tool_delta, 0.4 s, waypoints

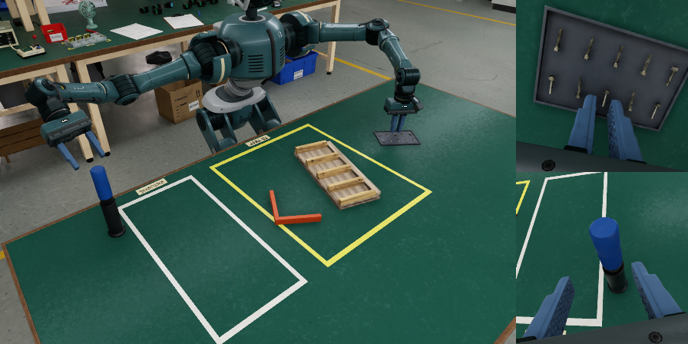R -442 562 814, 57 65 -49, -65 0 -76, 62. L 516 748 1268, 0 100 0, -100 0 -10, 14. Base. Camera 1535, -1 60 80, 100 1 0

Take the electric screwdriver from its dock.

R499510514499502501500 L500500500500500500500 B500500500
